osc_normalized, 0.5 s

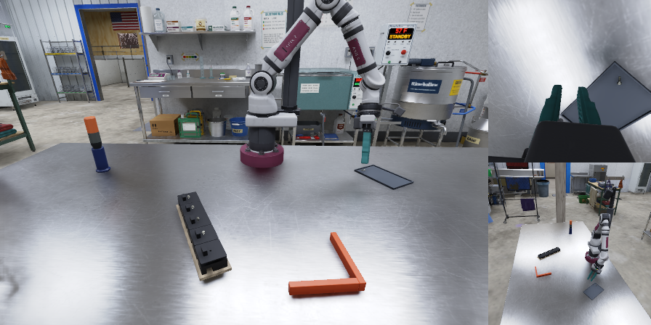R 150 330 826, 33 -4 -94, -82 48 -30, 19. Camera 896 -5 1137, -91 -7 -40, -7 100 -1

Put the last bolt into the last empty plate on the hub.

[-0.282, 0.174, -0.190, -0.041, 0.184, 0.226, 0.53]
